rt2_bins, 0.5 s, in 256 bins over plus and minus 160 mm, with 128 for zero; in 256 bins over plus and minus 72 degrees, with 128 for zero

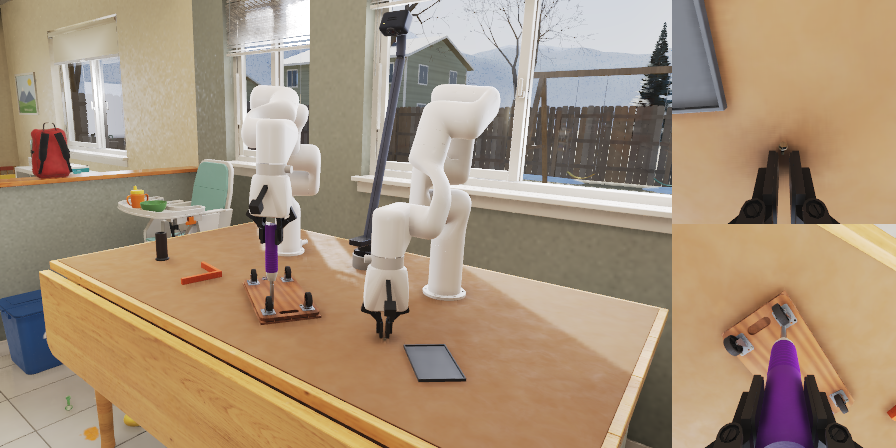R 513 69 218, 3 1 -100, 43 -90 1, 31. L 426 361 28, 0 0 -100, 63 -77 0, 9. Camera 1305 929 500, -76 -62 -21, -64 77 2

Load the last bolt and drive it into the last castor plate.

0 128 128 128 128 128 128 255 129 128 125 128 128 128 228
